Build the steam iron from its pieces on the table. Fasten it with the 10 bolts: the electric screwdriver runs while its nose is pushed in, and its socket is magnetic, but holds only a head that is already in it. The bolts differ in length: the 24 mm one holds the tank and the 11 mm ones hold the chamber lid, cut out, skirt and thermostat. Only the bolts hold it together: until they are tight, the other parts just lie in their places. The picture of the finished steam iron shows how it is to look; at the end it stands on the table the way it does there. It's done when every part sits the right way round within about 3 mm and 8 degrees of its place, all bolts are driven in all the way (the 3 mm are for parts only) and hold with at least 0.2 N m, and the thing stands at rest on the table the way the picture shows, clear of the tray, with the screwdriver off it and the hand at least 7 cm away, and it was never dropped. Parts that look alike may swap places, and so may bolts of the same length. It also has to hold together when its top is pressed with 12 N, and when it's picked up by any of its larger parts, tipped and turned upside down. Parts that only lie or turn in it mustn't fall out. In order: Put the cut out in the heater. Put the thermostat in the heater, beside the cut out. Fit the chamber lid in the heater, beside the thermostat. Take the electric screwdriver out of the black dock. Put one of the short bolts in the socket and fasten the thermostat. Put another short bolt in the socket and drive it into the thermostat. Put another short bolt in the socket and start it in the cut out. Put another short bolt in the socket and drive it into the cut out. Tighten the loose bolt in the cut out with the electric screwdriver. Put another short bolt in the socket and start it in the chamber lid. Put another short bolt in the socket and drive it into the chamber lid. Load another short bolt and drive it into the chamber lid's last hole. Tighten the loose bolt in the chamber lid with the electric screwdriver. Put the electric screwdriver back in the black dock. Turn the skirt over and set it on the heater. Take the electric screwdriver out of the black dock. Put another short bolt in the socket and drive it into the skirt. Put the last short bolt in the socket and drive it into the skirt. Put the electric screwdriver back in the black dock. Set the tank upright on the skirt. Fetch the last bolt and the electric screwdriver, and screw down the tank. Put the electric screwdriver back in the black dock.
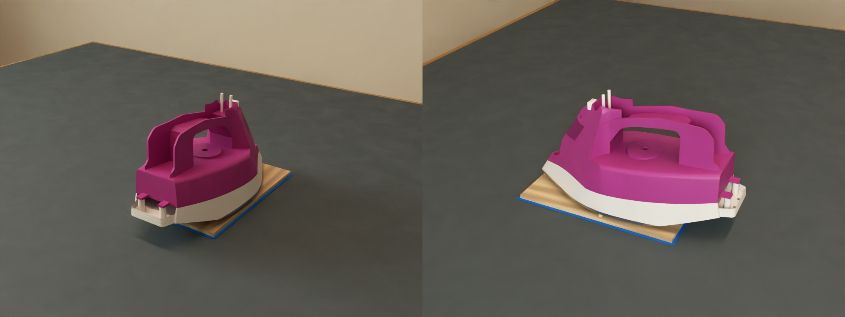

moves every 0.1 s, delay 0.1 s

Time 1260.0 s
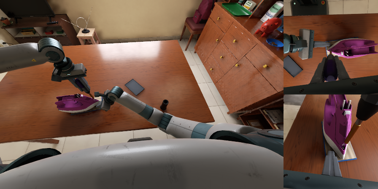C560 R421674325433574504506500600000e539643285 L417629334501600499402501479029e349551284

hold
hold
hold
hold
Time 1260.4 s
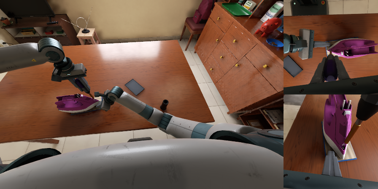C560 R421674325433574504506500600000e539643285 L417629334501600499402501479029e349551284

hold
hold
hold
hold
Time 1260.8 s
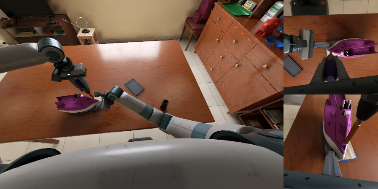C560 R421674325433574504506500600000e539643285 L417629334501600499402501479029e349551284

hold
hold
hold
hold
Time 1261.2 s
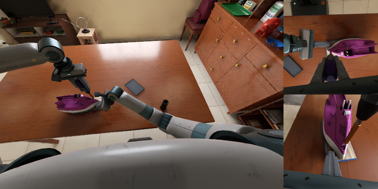C560 R421674325433574504506500600000e539643285 L417629334501600499402501479029e349551284

hold
hold
hold
hold
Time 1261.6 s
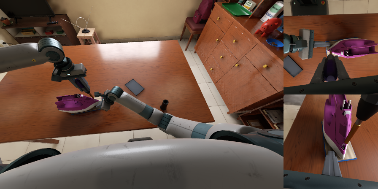C560 R421674325433574504506500600000e539643285 L417629334501600499402501479029e349551284

hold
hold
hold
hold
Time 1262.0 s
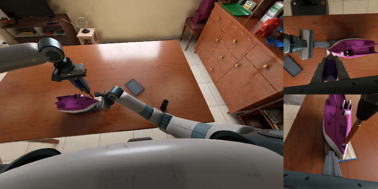C560 R421674325433574504506500600000e539643285 L417629334501600499402501479029e349551284

hold
hold
hold
hold
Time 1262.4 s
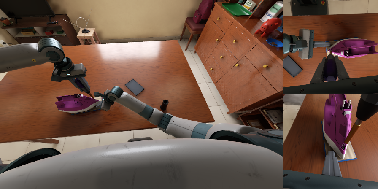C560 R421674325433574504506500600000e539643285 L417629334501600499402501479029e349551284

hold
hold
hold
hold
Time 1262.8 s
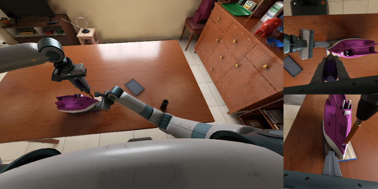C560 R421674325433574504506500600000e539643285 L417629334501600499402501479029e349551284

hold
hold
hold
hold
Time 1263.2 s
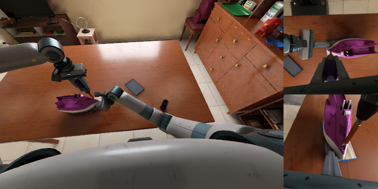C560 R421674325433574504506500600000e539643285 L417629334501600499402501479029e349551284

hold
hold
hold
hold
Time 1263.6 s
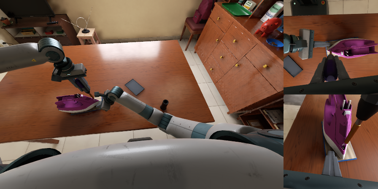C560 R421674325433574504506500600000e539643285 L417629334501600499402501479029e349551284

hold
hold
hold
hold
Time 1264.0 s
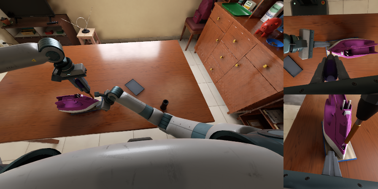C560 R421674325433574504506500600000e539643285 L417629334501600499402501479029e349551284

hold
hold
hold
hold
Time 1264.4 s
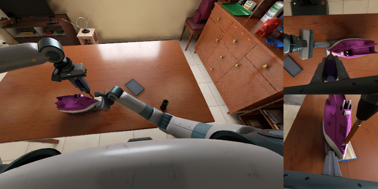C560 R421674325433574504506500600000e539643285 L417629334501600499402501479029e349551284

hold
hold
hold
hold
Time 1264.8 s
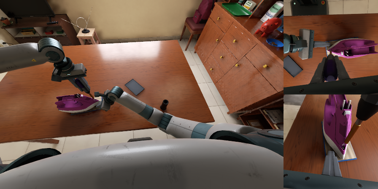C560 R421674325433574504506500600000e539643285 L417629334501600499402501479029e349551284

hold
hold
hold
hold
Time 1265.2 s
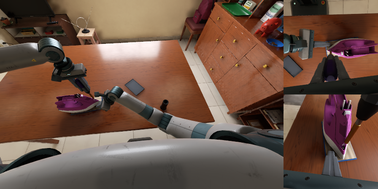C560 R421674325433574504506500600000e539643285 L417629334501600499402501479029e349551284

hold
hold
hold
hold
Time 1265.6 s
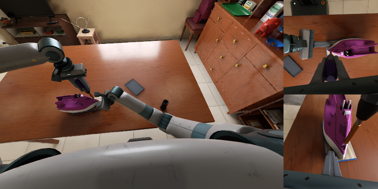C560 R421674325433574504506500600000e539643285 L417629334501600499402501479029e349551284

hold
hold
hold
hold
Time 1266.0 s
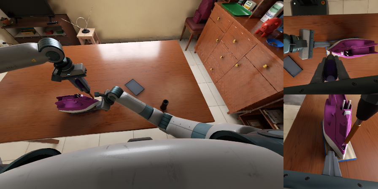C560 R421674325433574504506500600000e539643285 L417629334501600499402501479029e349551284

hold
hold
hold
hold
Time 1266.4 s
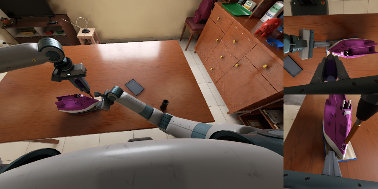C560 R421674325433574504506500600000e539643285 L417629334501600499402501479029e349551284

hold
hold
hold
hold
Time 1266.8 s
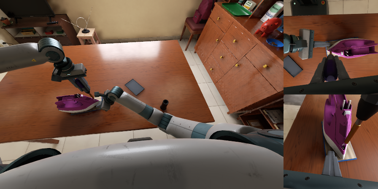C560 R421674325433574504506500600000e539643285 L417629334501600499402501479029e349551284

hold
hold
hold
hold
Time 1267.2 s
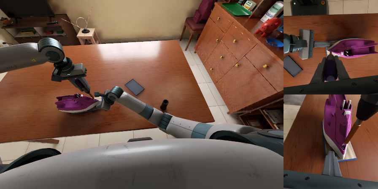C560 R421674325433574504506500600000e539643285 L417629334501600499402501479029e349551284

hold
hold
hold
hold
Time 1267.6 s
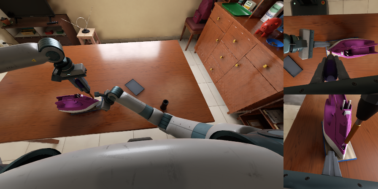C560 R421674325433574504506500600000e539643285 L417629334501600499402501479029e349551284

hold
hold
hold
hold
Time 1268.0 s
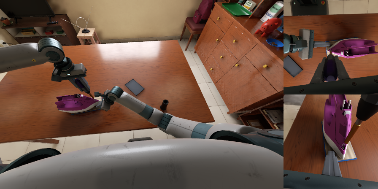C560 R421674325433574504506500600000e539643285 L417629334501600499402501479029e349551284

hold
hold
hold
hold
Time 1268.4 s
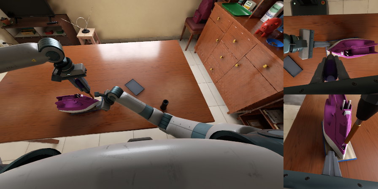C560 R421674325433574504506500600000e539643285 L417629334501600499402501479029e349551284

hold
hold
hold
hold
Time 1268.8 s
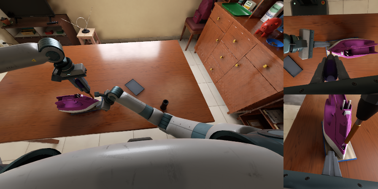C560 R421674325433574504506500600000e539643285 L417629334501600499402501479029e349551284

hold
hold
hold
hold
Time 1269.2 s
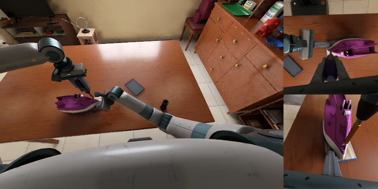C560 R421674325433574504506500600000e539643285 L417629334501600499402501479029e349551284

hold
hold
hold
hold
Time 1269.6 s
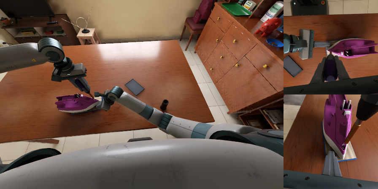C560 R421674325433574504506500600000e539643285 L417629334501600499402501479029e349551284

hold
hold
hold
hold
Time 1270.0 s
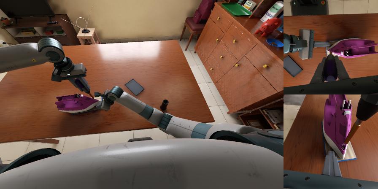C560 R421674325433574504506500600000e539643285 L417629334501600499402501479029e349551284

hold
hold
hold
hold
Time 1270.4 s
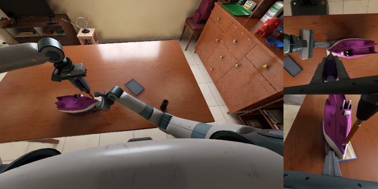C560 R421674325433574504506500600000e539643285 L417629334501600499402501479029e349551284

hold
hold
hold
hold
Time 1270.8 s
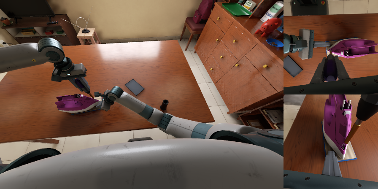C560 R421674325433574504506500600000e539643285 L417629334501600499402501479029e349551284

hold
hold
hold
hold
